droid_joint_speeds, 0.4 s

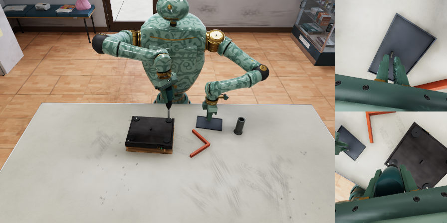R joints 126 21 -102 108 124 -82 63, 473 -11 230, 17 18 -97, 72 -69 0, 37. L joints 75 54 -82 125 -144 106 134, 402 215 33, -1 0 -100, 99 11 -1, 11. Torso joints 238. Base. Camera 1397 13 991, -73 -3 -68, -3 100 0

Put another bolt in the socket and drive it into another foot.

[-0.02, 0.00, -0.01, 0.00, -0.03, 0.01, 0.00, 0.75, 0.00, 0.00, 0.00, 0.00, 0.00, 0.00, 0.00, 0.90, 0.000, 0.000, 0.000, 0.000]
